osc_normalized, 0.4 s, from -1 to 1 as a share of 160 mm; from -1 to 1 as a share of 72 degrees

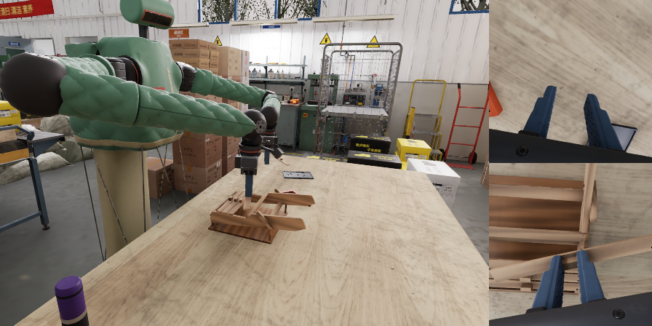R 667 -296 904, 0 0 -100, 29 -96 0, 17. L 587 153 874, 0 0 -100, -34 94 0, 34. Camera 947 -1071 1248, -34 89 -29, 93 37 3

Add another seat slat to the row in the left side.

[-0.157, 0.367, -0.144, 0.004, -0.001, -0.187, 1.00, -0.038, 0.550, -0.035, 0.002, 0.000, 0.080, 0.39]
